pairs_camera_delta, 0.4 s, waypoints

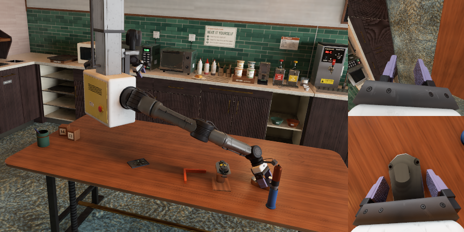R 503 356 1611, 42 91 -2, -57 24 -79, 89. L -258 -336 2348, 26 63 73, -48 75 -47, 43. Base. Camera 867, 6 -94 -33

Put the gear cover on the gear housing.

R: position x=+0 y=+3 z=+2 rotation rx=-0.4 ry=-0.1 rz=+0.1 grip=-40 | L: position x=+0 y=+0 z=+0 | base forward=+0 left=+0 turn_left=+0.0
